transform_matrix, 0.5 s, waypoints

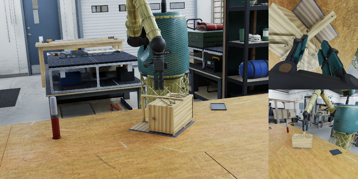R 767 -107 226, 1 -1 -100, -100 -1 0, 40. Base. Camera 2573 -239 626, -97 0 -22, 1 100 -5
matrix: 0.013 -1.000 0.005 0.767 -1.000 -0.013 -0.008 -0.107 0.008 -0.005 -1.000 0.226; gripper: 0.040
base: 0.000 0.000 0.000

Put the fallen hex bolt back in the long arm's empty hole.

matrix: 0.586 -0.810 0.011 0.755 -0.810 -0.586 -0.013 -0.081 0.017 -0.001 -1.000 0.213; gripper: 0.027
